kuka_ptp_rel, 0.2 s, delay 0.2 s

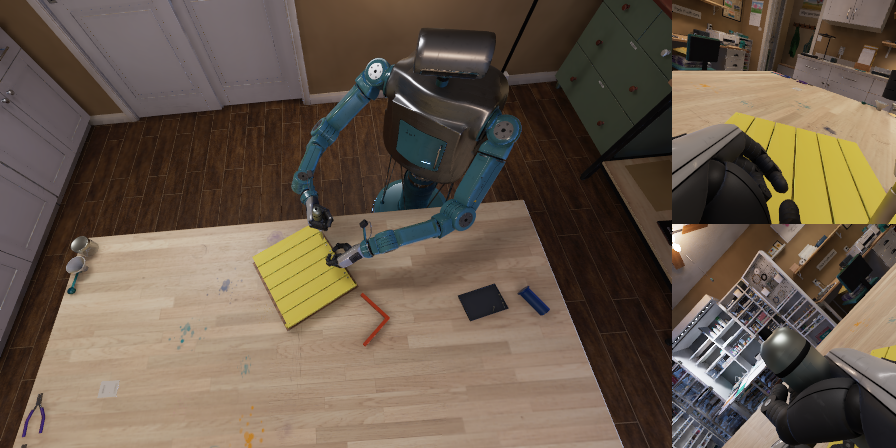R joints 56 25 -39 74 116 -41 22, 626 -33 233, -20 98 -1, 98 20 -5, 0, tips 35 64 103, 20 38 68, 5 37 67. L joints 56 8 -39 67 47 -39 51, 678 -27 98, 6 -81 -58, -100 -9 1, 3, tips 17 -34 107, 18 -60 108, 7 -43 74. Torso joints 237. Base. Camera 955 301 1157, -32 -32 -89, -62 78 -6

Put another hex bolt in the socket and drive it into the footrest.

R: PTP_REL {A1 -0.63, A2 -0.06, A3 0.18, A4 0.13, A5 0.02, A6 0.05, A7 -0.51}
L: GRIP(2.5)
